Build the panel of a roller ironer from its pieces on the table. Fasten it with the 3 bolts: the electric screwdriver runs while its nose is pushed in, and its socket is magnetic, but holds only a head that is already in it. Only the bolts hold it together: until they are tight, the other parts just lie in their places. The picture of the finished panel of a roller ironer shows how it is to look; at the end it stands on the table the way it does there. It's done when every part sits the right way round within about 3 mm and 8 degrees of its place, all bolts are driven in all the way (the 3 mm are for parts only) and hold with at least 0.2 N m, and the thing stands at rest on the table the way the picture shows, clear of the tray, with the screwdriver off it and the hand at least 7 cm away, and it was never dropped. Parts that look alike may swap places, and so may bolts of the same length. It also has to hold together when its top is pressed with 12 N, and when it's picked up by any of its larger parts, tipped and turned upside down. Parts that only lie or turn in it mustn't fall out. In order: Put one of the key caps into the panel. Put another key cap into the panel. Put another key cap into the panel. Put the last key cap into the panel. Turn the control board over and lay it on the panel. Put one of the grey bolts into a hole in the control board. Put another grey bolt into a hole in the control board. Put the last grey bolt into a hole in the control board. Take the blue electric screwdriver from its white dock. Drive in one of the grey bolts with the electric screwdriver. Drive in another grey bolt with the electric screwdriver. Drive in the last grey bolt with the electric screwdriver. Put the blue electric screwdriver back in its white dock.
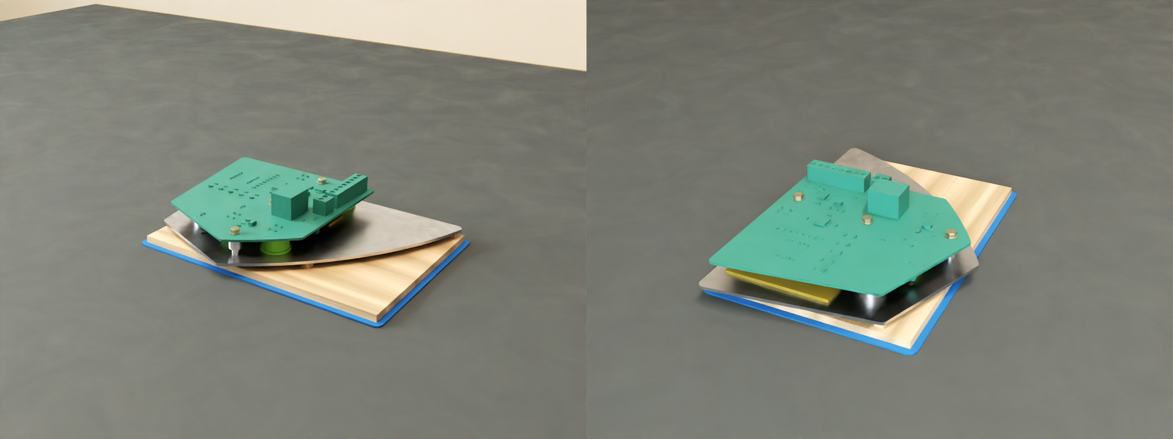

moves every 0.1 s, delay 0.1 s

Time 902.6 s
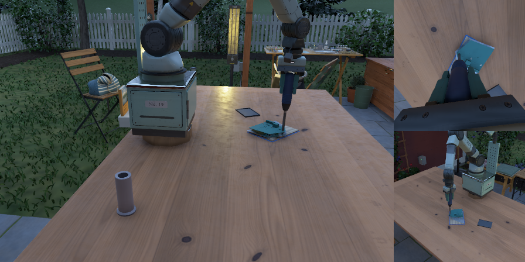C523 R590578534500600501403500523036e537461511

hold
hold
hold
hold
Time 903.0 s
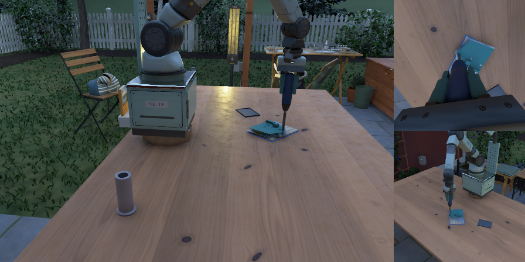C523 R590578534500600501403500523036e537461511

hold
hold
hold
hold
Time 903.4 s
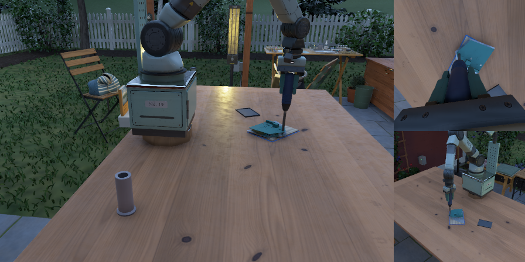C523 R590578534500600501403500523036e537461511

hold
hold
hold
hold
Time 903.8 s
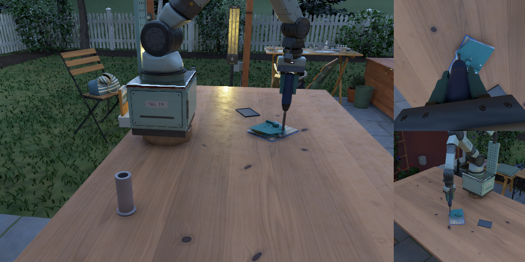C523 R590578534500600501403500522036e537461511

hold
hold
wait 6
R500501499
R501500500
